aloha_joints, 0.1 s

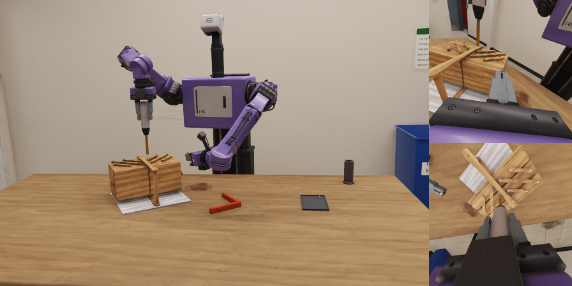R joints 140 30 51 95 -19 -97 60, 500 -145 1091, 1 0 -100, 26 -96 0, 35. L joints 98 18 33 59 67 -111 87, 513 59 939, -49 -86 -15, -87 50 0, 2. Torso joints 730. Base. Camera 1859 765 1324, -89 -39 -21, -40 92 -4
[1.718, 0.308, 0.579, 1.031, 1.164, -1.935, 1.519, 0.02, 2.447, 0.521, 0.890, 1.659, -0.339, -1.685, 1.056, 0.38, 0.730, 0.000, 0.000, 0.000]

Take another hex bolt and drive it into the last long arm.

[1.720, 0.309, 0.578, 1.034, 1.163, -1.933, 1.516, 0.00, 2.453, 0.529, 0.888, 1.677, -0.344, -1.678, 1.060, 0.01, 0.730, 0.000, 0.000, 0.000]
